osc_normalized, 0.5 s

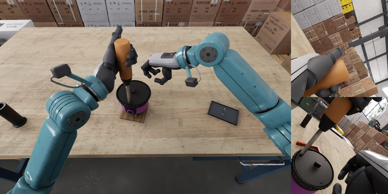R 565 -25 147, 13 23 -96, 48 83 27, 3, tips 17 34 107, 18 61 108, 6 43 74. L 500 3 310, 19 -93 32, -98 -15 15, 0, tips 65 -96 78, 20 -28 81, 5 -27 69. Base. Head 0 50. Camera 186 0 501, 64 0 -77, 0 -100 0

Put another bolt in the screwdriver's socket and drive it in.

[0.000, 0.000, 0.000, 0.000, 0.000, 0.000, 0.92, 0.000, 0.000, 0.000, 0.000, 0.000, 0.000, 0.000, 0.000, 0.000, 0.258, 0.151, -0.012, -0.201, 0.334, -0.003, 1.00, 0.000, 0.000, 0.000, 0.000, 0.000, 0.000, 0.000, 0.000, 0.000, 0.000, 0.000, 0.000, 0.000, 0.000]
